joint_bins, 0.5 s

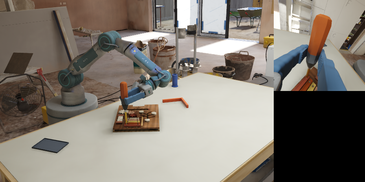R joints -19 47 79 -57 107 -44, 583 -17 176, -26 -93 -25, -96 27 0, 33. Torso joints 16. Base. Camera 1688 -878 713, -71 62 -34, 67 74 -5

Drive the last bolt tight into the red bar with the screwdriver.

128 129 129 128 127 129 55 128 128 128 128
